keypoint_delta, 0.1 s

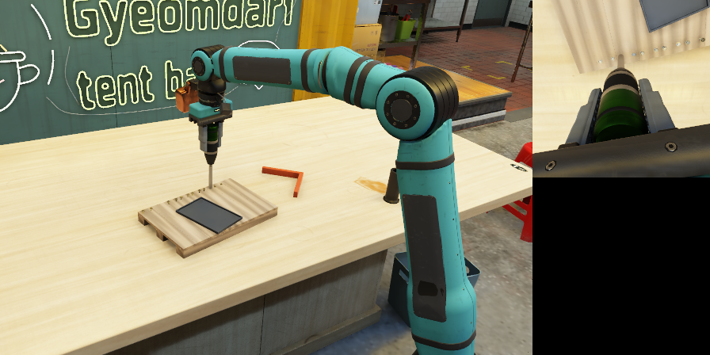R -114 558 1217, 0 100 1, -73 1 -69, 38. Base. Camera 725, 3 47 88, 100 -7 0

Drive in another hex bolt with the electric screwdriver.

R500495501487501488510500510 B500500500
